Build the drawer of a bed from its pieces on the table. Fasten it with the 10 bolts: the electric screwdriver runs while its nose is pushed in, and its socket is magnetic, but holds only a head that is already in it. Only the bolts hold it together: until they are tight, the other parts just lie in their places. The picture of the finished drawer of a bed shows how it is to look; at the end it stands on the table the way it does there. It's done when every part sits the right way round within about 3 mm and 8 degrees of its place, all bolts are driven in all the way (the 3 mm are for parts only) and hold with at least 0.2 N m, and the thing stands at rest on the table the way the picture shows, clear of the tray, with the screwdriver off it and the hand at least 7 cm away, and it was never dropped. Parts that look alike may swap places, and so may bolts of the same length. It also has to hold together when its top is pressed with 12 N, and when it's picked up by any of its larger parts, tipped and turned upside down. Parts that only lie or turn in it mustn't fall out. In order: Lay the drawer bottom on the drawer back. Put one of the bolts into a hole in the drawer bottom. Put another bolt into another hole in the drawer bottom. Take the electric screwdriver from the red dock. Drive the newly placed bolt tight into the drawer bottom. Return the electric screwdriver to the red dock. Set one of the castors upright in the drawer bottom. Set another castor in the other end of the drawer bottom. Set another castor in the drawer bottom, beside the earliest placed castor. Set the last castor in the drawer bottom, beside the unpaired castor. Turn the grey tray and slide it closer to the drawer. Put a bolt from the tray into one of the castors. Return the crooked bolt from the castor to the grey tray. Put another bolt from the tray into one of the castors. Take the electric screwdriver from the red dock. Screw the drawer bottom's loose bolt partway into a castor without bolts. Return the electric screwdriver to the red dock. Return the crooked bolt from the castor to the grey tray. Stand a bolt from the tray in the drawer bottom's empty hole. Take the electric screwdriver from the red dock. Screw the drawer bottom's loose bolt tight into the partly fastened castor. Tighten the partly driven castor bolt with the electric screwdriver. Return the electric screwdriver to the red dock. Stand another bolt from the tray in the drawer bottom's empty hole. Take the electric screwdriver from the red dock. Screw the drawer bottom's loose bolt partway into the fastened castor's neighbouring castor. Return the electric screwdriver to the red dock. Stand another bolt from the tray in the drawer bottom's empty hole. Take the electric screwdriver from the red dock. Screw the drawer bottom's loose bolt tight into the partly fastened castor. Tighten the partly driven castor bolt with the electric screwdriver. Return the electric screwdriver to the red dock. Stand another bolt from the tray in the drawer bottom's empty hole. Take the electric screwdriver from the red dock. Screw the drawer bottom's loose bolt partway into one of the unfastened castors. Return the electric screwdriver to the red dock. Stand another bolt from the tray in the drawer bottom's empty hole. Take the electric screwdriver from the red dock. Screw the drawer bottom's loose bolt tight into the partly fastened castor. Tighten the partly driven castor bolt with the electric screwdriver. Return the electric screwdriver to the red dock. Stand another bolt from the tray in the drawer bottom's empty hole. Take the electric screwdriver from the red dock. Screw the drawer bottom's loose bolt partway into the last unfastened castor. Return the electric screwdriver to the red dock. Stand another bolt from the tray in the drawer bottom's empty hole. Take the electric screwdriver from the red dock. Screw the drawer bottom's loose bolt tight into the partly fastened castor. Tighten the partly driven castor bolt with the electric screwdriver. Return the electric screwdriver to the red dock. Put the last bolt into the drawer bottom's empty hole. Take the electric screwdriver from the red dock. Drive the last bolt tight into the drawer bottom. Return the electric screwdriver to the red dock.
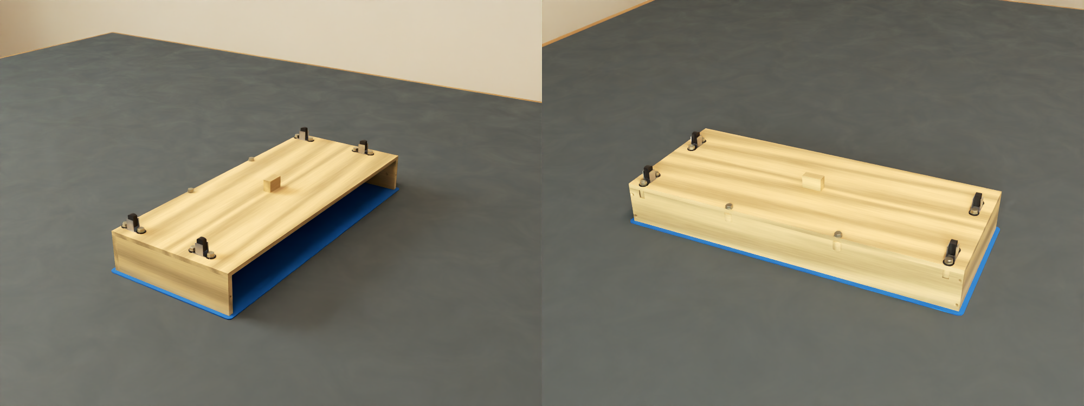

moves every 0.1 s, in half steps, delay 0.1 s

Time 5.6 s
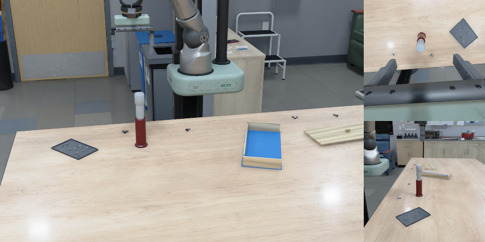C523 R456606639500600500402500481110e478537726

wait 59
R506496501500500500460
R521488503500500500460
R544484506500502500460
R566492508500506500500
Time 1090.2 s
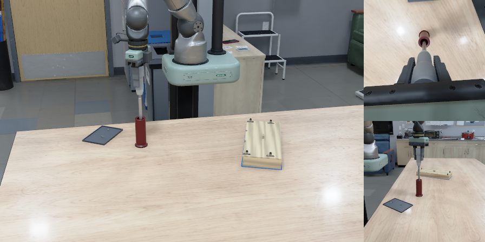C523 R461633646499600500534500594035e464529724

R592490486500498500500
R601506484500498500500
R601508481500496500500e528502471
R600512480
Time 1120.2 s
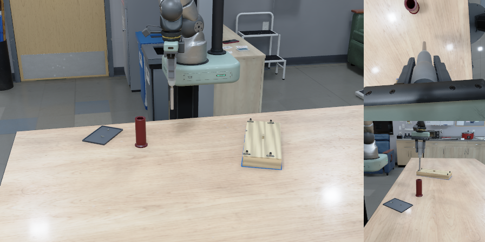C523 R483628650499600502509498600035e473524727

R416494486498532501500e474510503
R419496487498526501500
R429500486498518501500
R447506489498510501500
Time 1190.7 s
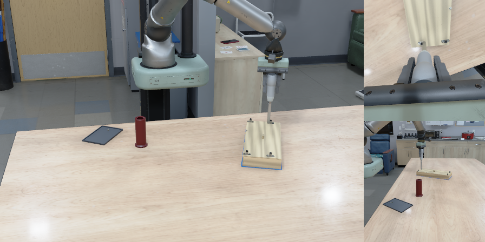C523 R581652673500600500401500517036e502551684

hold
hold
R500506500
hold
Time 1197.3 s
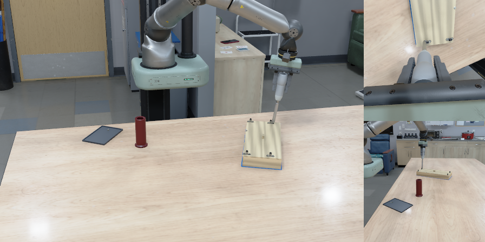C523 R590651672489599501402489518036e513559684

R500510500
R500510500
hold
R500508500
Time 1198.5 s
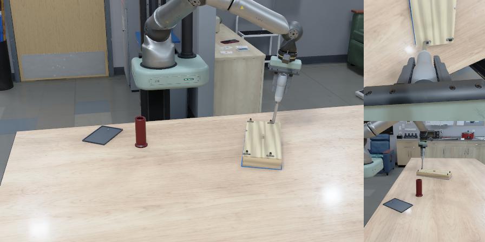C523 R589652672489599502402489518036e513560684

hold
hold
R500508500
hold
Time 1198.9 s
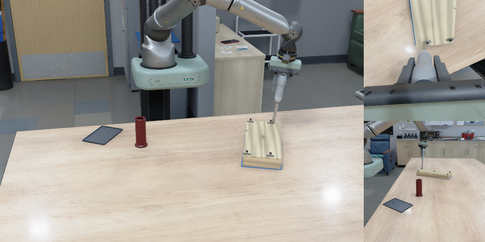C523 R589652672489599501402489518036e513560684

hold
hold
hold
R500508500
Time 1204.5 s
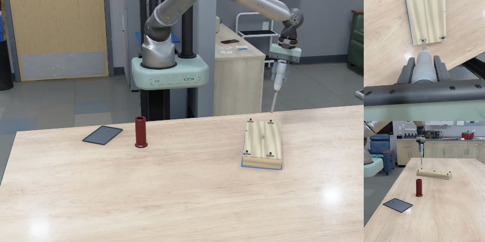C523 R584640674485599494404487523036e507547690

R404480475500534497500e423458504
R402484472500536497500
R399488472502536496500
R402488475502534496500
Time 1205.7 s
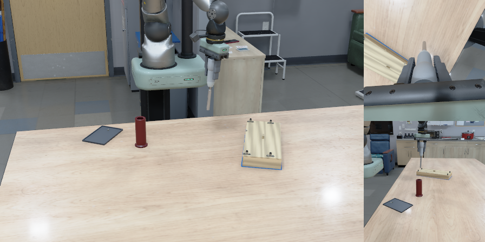C523 R518632657494600502448495586036e465524709

R398490477499536498500
R401488478497536497500
R401488481497536497500e471490534
R398490483497536497500
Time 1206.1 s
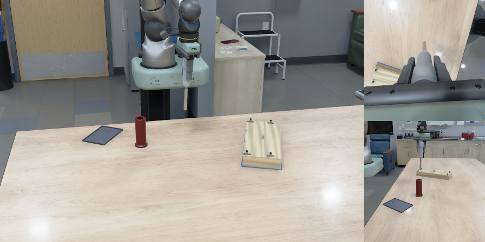C523 R499630653497600503470497595036e460522715

R398488483496534498500
R398488483496534498500
R399490485497530500500e474498516
R412496487499522498500
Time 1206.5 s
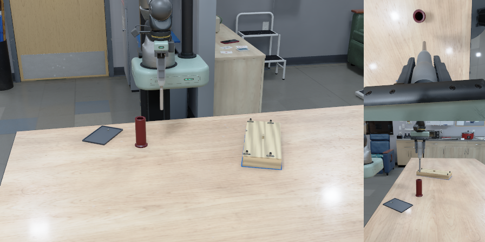C523 R473627648500600500500500600036e453520722

R429502489499514498500
R453510490
R473516496
R489512499
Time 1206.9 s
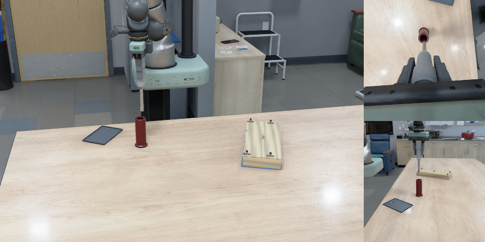C523 R459629646500600500509500600036e449521721

hold
hold
hold
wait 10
R500514500
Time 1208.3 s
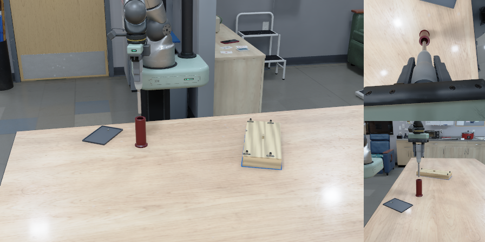C523 R459630646500600500508500600036e448522721

R502532499
R503550497
R502560499
R500560500e482524466
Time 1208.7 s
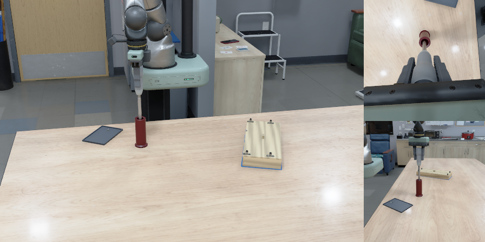C523 R459639645500600500508500600036e446525715

R499556498
R500550500
R501544502
R501538502
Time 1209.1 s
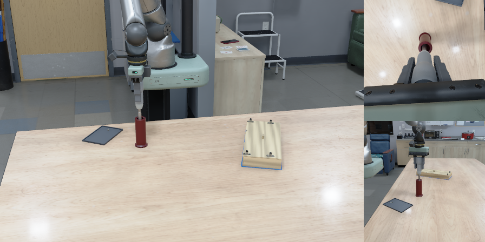C523 R459651645500600500508500600036e443530708

R501532502
R501526502
R500522500
R500518500
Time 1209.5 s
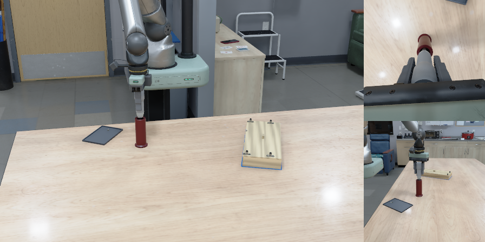C523 R459658645500600500508500600036e443532704

R500512500
Re493504498
hold
hold
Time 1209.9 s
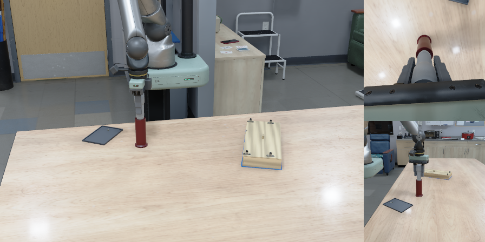C523 R459661646500600500508500600036e442533703

hold
hold
R500500497498500501525
hold
hold
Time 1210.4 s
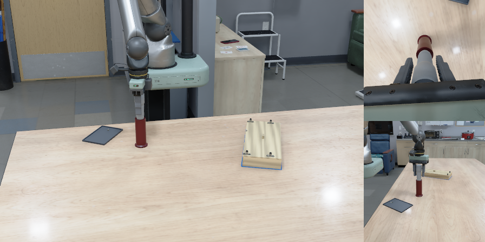C523 R459661645500600500508500600060e443533703

R498500501
hold
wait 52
R500496500
R500480500
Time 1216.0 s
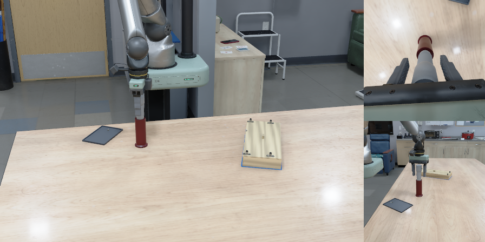C523 R459661645500600500508500600061e443533703

R500458500
R500434500
R496418501500500497500
R488414510501496494500e500468560
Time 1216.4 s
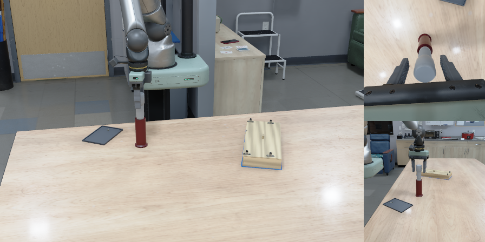C523 R459649645500600499508501600061e445527712

R477422522501490492500
R469448531500480487500
R464476535500472482476
R461490535502470480500
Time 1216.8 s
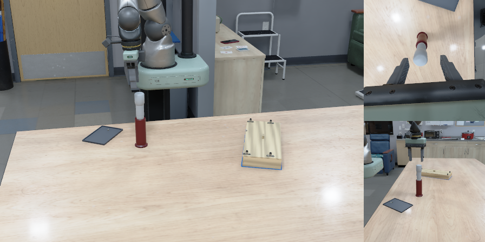C523 R453635651508600500497501600059e441522724

R462494536502470480500
R467496535503470479500e449514524
R466498534505472481500
R464502532506472482500
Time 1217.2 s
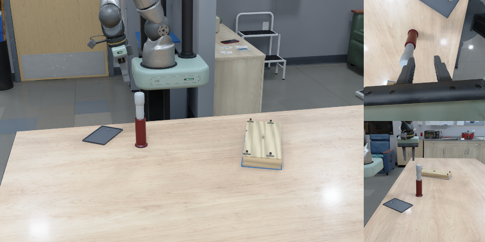C523 R445634658523597505475501597037e431525730

R466502534508470481500
R463504533509470482500
R463510533509470482500e446534500
R467516530512470483500
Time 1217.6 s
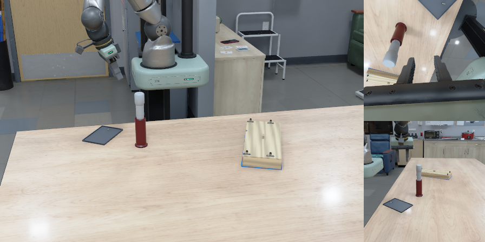C523 R437634666533593517453501589037e420531731

R466520528512470483500
R472526526513470484500
R475532526514470486500
R478538521514470486500e457552470
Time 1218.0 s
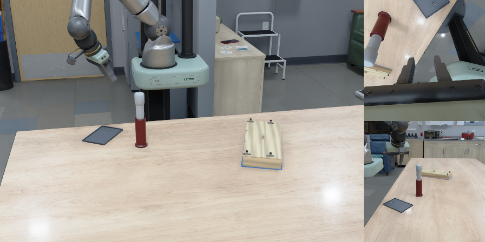C523 R430639672539586534434500575037e410540727

R483540517514472486500
R486542514514470489500
R489542512515470490500
R492544509517470489500
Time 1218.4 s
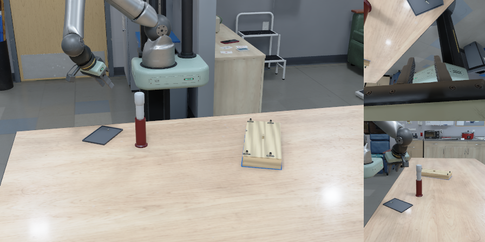C523 R427648676538577551419501559037e403552718

R492546506517470489500e482564450
R494548505516470492500
R497548505518470493500
R498548501519470495500
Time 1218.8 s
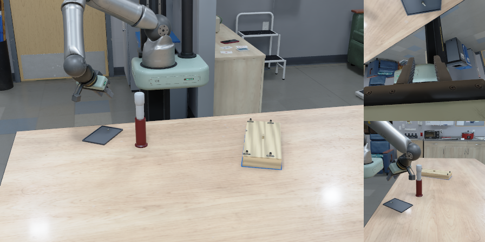C523 R425658677529567569408501539037e401566706

R499548498519470495500
R499546498519470495500e511564447
R500544500517470496500
R498546501519472498500
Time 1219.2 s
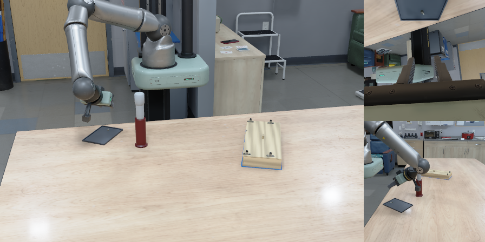C523 R424669677515554583401501517037e404579694

R499548498520472499500e535550445
R499552498516476500500e541544446
R499554498511480501500
R498546501506488501500
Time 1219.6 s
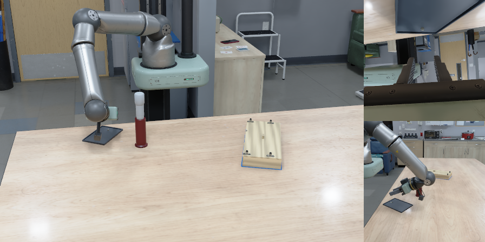C523 R424680677498543590400500498037e412591683

R498536501
R498520501500498500500
hold
hold
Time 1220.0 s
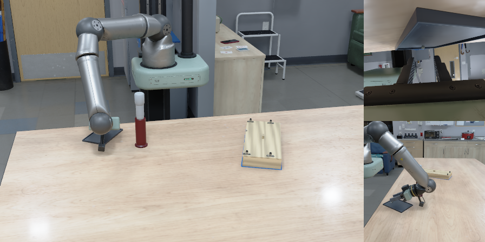C523 R424686677494541591400501494037e413595681

hold
hold
hold
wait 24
R501502502500500500476
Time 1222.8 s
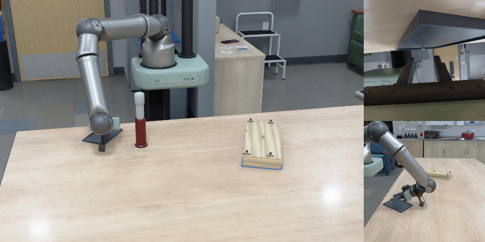C523 R424686677494541591400501494037e413595682

R499512506
R498520510
R499522508
R500518503
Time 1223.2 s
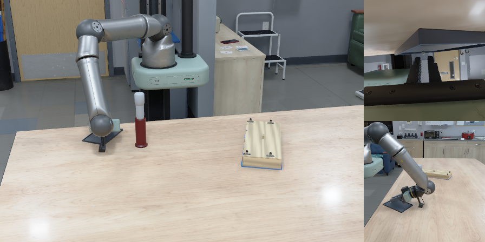C523 R424689679494541591400501494013e412597681

R502512499
R502508499
hold
hold
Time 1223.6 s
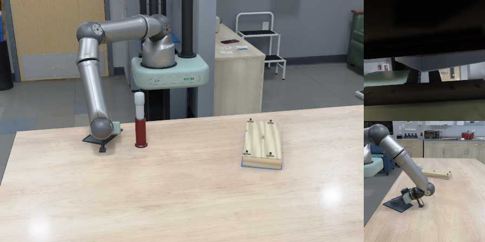C523 R424691679494541591400500494012e413598681

hold
hold
hold
hold
hold
hold
hold
hold
hold
R500504500500500500488
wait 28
R500494500
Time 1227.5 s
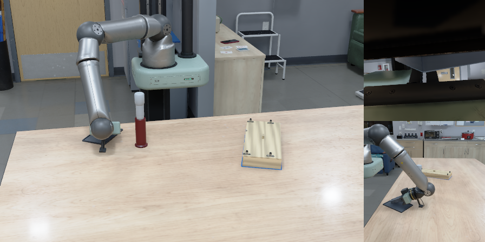C523 R424691679495541591400501494006e413598681

R500474500
R500446500497502500500e490456516
R500424500494504499500
R498412501492504499500
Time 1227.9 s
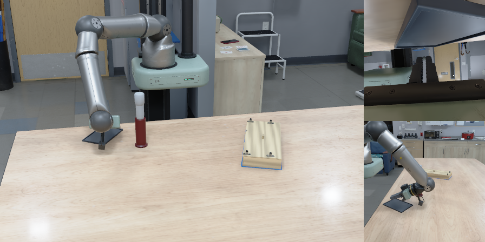C523 R424680679496543590400500495006e411588684

R503406500489506499500e489412540
R504402499484510500500
R509400498482512500500
R521404491480512501500e509410552
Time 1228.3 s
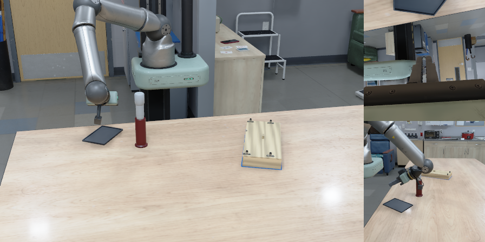C523 R425659678501554584400500501006e410567694

R534410485480512501500
R550422479480512501500
R566436474480512501500
R578452469480512501500e532454517
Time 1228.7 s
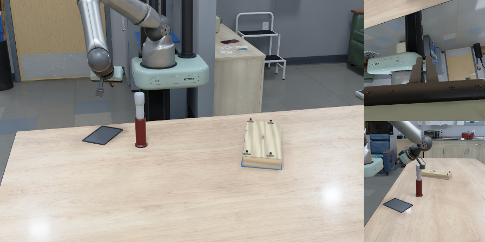C523 R434643675507565576400500509006e414554701

R585468468480512504500
R590482467480512504500
R592492463478512502500e532478495
R590498462478512502500
